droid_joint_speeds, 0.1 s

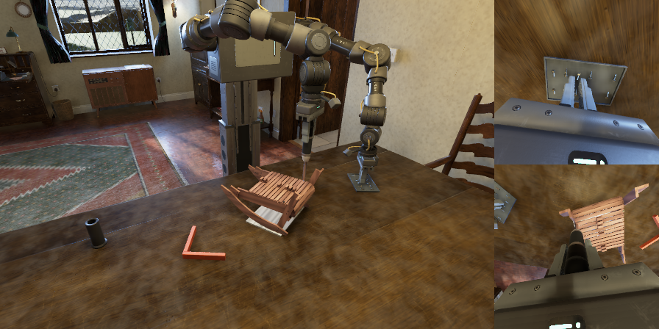R joints 103 -3 -118 73 -65 20 -42, 571 -25 299, 0 -1 -100, 50 -87 0, 31. L joints 78 24 -137 72 -37 3 -159, 532 307 27, 0 0 -100, -83 55 0, 9. Torso joints 868. Base. Camera 1287 -552 657, -81 34 -47, 40 92 -2

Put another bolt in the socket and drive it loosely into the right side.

[0.00, -0.01, 0.00, -0.01, 0.00, 0.00, 0.00, 1.00, 0.00, 0.00, 0.00, 0.01, 0.00, 0.00, 0.00, 0.91, 0.000, 0.000, 0.000, 0.00]
